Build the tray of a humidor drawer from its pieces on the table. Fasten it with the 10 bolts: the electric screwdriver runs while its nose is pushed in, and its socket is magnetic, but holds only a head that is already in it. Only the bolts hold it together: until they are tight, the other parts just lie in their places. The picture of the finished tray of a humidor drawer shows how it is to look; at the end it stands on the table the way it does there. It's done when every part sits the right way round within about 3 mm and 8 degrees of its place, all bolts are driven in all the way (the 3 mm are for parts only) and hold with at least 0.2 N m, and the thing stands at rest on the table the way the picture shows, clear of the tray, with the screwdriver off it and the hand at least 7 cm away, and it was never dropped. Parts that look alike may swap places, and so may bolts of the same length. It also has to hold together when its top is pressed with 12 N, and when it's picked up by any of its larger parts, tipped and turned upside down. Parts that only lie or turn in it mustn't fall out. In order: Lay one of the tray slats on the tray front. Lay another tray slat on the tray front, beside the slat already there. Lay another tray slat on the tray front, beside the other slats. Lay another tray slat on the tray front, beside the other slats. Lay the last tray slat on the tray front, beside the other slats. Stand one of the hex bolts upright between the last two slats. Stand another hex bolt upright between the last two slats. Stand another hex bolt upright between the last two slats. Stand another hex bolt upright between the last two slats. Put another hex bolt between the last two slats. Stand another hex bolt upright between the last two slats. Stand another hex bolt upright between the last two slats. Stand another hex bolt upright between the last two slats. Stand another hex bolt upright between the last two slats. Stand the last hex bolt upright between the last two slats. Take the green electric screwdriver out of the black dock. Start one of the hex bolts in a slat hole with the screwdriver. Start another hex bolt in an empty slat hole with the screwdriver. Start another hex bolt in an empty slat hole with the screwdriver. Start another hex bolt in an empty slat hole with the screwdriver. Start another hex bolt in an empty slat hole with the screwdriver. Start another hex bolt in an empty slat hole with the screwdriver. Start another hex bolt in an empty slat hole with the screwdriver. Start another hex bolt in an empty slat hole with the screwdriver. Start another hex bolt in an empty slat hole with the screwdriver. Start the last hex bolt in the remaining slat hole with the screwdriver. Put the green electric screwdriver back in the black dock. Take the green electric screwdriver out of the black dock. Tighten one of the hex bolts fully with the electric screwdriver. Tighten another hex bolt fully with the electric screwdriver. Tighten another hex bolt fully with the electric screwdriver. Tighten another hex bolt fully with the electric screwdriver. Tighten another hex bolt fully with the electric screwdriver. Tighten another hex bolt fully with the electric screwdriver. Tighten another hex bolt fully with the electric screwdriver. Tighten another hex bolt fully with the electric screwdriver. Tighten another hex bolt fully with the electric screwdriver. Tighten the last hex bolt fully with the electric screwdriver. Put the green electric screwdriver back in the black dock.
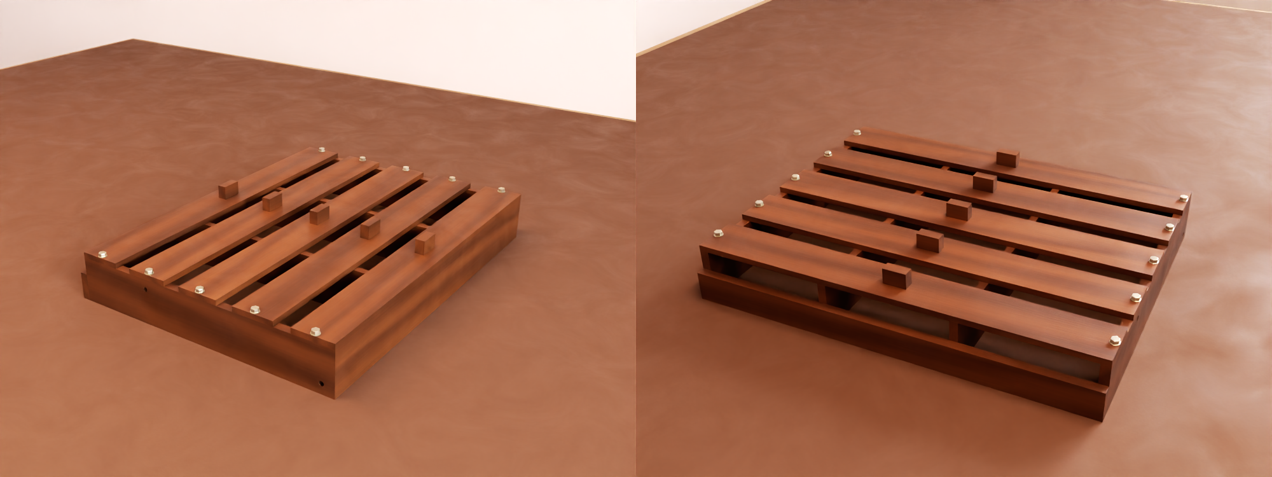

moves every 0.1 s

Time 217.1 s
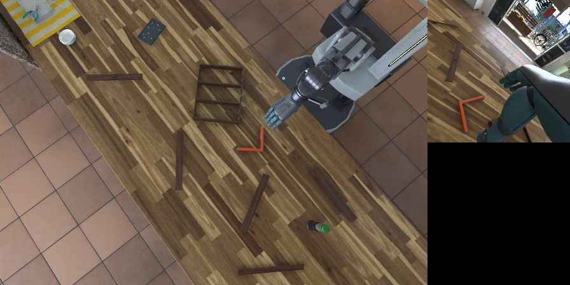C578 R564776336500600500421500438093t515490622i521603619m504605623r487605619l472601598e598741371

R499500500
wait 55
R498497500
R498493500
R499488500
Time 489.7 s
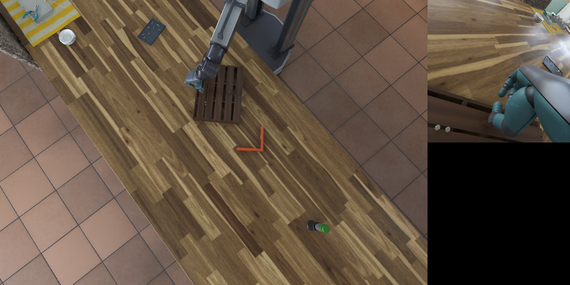C578 R469839400515598488409518538000t518535604i519560604m506536587r492532578l481532570e498780421

R470498545500519501500
R470498544500519501500
R470499544499519501500
R469500545499519501500
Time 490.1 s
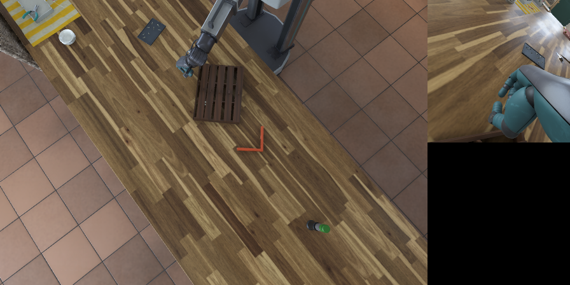C578 R456838419510598483424518562000t518535604i519560604m506536587r492532578l481532570e488780434

R469501545500519501500
R470501544500519501500
R471502543500519501500
R471503543500519501500
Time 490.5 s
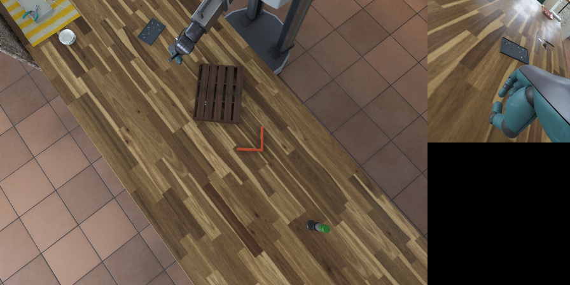C578 R444838437503598480444519580000t518535604i519560604m506536587r492532578l481532570e476780446

R471505543500519502500
R471506544500519502500
R471506543500519502500
R470506542500519502500
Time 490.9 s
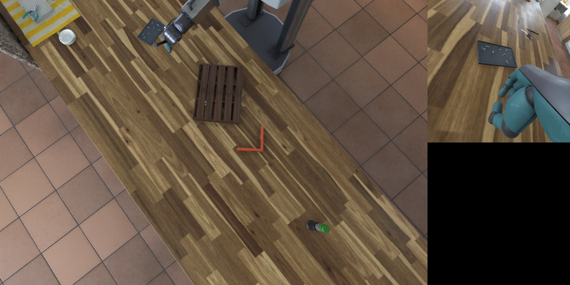C578 R431841456495598479468519593000t518535604i519560604m506536587r492532578l481532570e464782458

R470507542501519501500
R470508542501519501500
R471508542501519502500
R471509543501519502500
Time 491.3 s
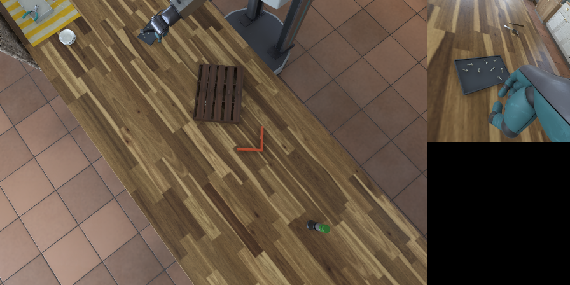C578 R419844474488597481495518598000t518535604i519560604m506536587r492532578l481532570e450785470

R471510542501518502500
R472510540501518502500
R475512535501516501500
R481514528500512501500
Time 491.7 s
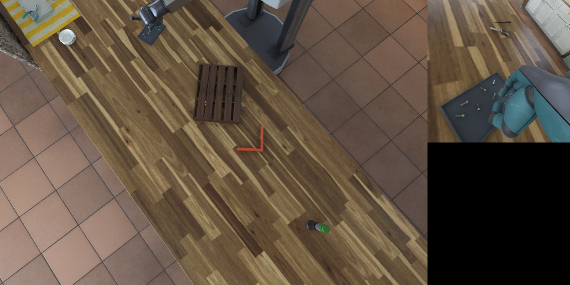C578 R407848491482597486520518596000t518535604i519560604m506536587r492532578l481532570e435789481

R489514516500507501500
R496513505
R499509500
hold
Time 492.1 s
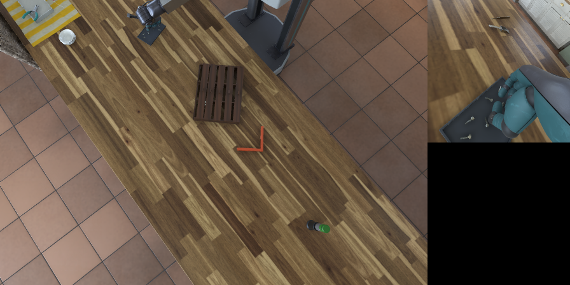C578 R404854495480597487526518595000t518535604i519560604m506536587r492532578l481532570e432794484

hold
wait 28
R499500500
R497501500
R493502501
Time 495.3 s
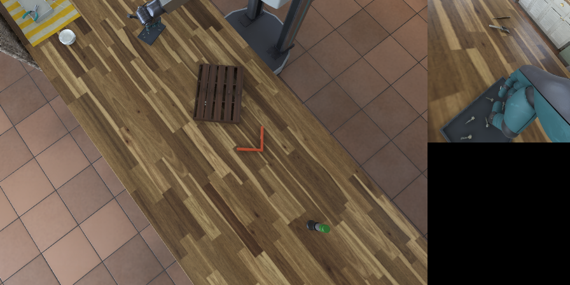C578 R404854495480597487526518595000t518535604i519560604m506536587r492532578l481532570e432794484

R491503502
R491504502
R493505502501500500500
R496506501
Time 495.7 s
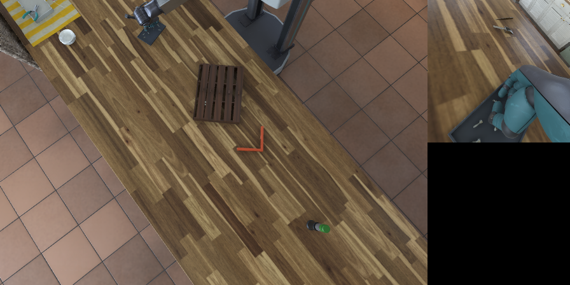C578 R400855496480597487526518595000t518535604i519560604m506536587r492532578l481532570e428796485

R499505500
hold
hold
R499500500
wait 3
R500501500
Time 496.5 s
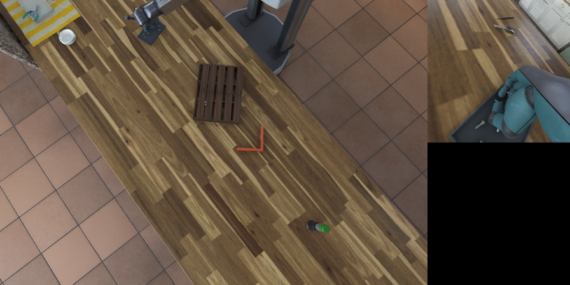C578 R400857496480597488526517595000t518535604i519560604m506536587r492532578l481532570e428797484

R500502500
R499503500
R499503500
hold
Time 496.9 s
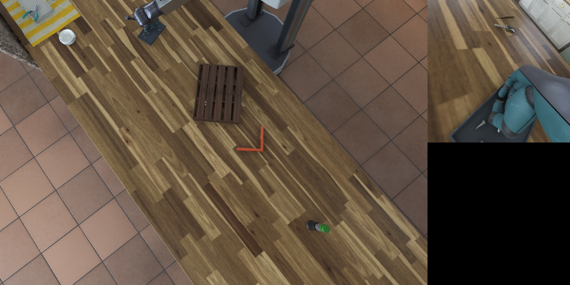C578 R400857496480597488526517595000t518535604i519560603m506536587r492532578l481532570e428797485

R500503500t500501500
Rt500503499i500498500m500500498r500499499l501500499
Rt500505498i500497500m500498496r500499496l502499496
R499501499t500505498i500497500m500498496
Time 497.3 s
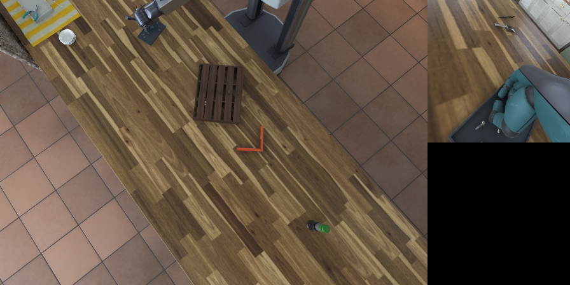C578 R400858496480597488526517595000t518538603i519557602m506536585r492531577l482532569e428798485

Ri500498500m500498496r500499496l502499496
R499501500t500503499i500498499m500498496r500499496l502499496
R499502500t500502500i500498500m500499496r500499496l501499496
R500502500t500502500i500498500m500499496r500499496l501499496
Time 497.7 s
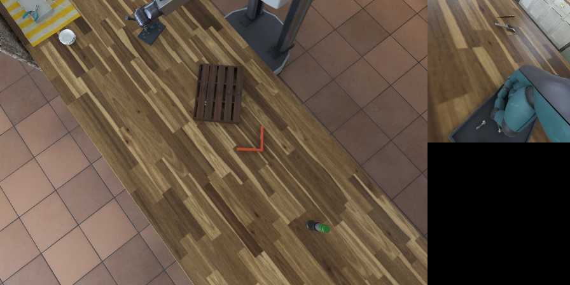C578 R400858496480597488526517595000t518542601i520555601m506533580r492530572l483530563e428798485

R500502500m500499496r500499496l501500497
Rt500502500m500499496r500499496
Ri500499500m500500497r500500496l500501499
hold
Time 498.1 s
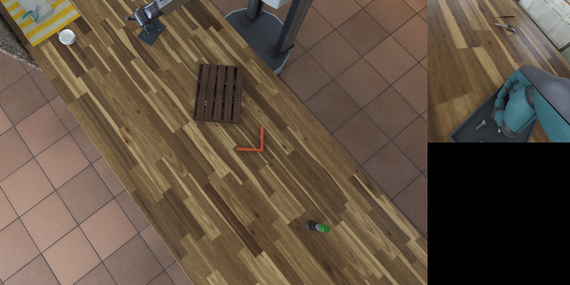C578 R400858496480597488526517595000t518542602i520554602m507533575r492529567l483531559e428798485

hold
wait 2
R499501500m500500499r499500498
R499499500
R499497500t500501500
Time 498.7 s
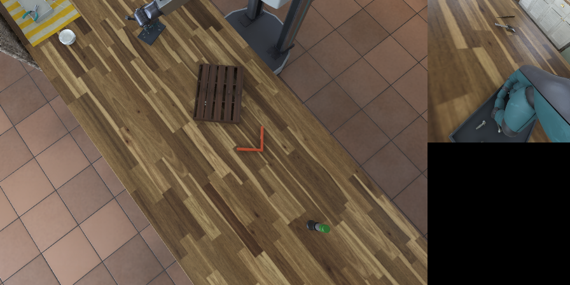C578 R400858496480597488526517595000t517542602i520554602m507533574r492529567l483531559e428798485

R500494500m500500501r500500499l501500502
R500492500m500501502r500501500l501500503
R500493500t500501500r500500501
R500496500
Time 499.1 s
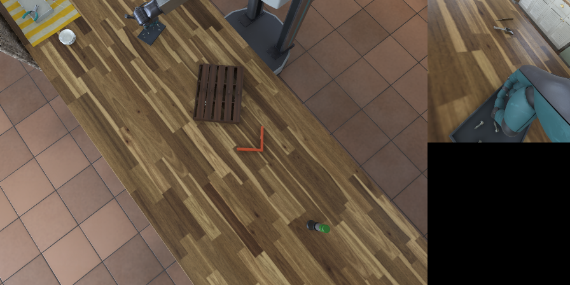C578 R400855496480597488526517595000t517542602i520554602m507533576r492530569l483531561e428795485

Rm500500501
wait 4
R499500500
hold
hold
R501500498500499500500
R503499494500498500500
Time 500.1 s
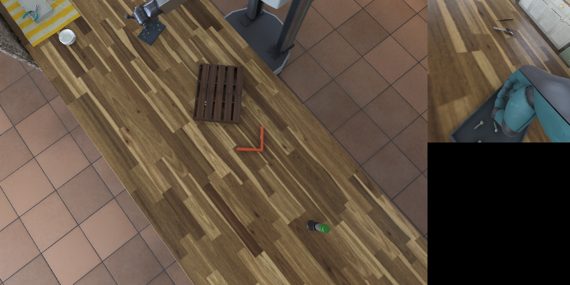C578 R400855496480597488525517595000t517543603i520554602m507533576r492529569l483531561e428795485

R506497489500496499500
R509495485500494499500
R512494481499492499500
R515493477499490499500
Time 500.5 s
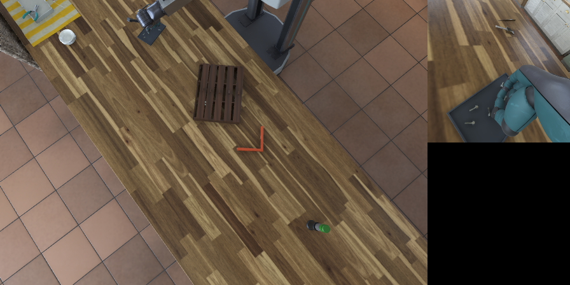C578 R404853490482597486517517597000t517543603i520554602m507533576r492529569l483531561e433793480

R518492472500488499500
R521491468500486499500
R523491464500485499500
R526491461499484498500
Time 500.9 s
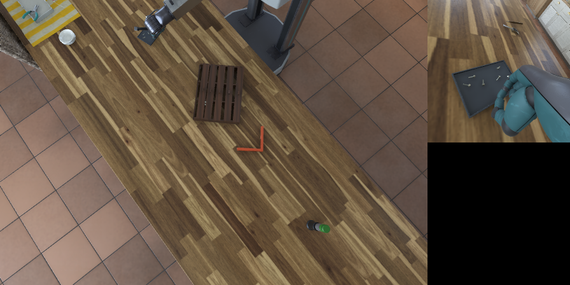C578 R413849477486598483498517599000t517543603i520554602m507533576r492529569l483531561e444790471

R527492460499483498500
R527492461500483498500
R526491460500483499500
R525490460500483499500
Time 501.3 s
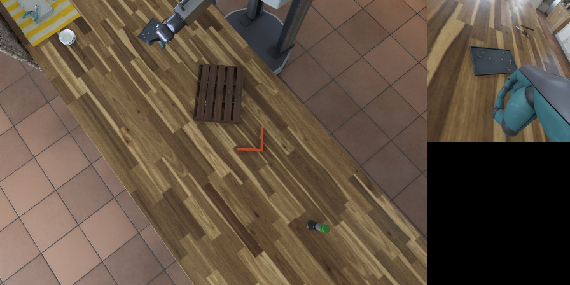C578 R425845459493598481474517595000t517543603i520554602m507533576r492529569l483531561e458786459

R526490459500483498500
R526491459500483498500
R527492459500483498500
R527493460500483498500
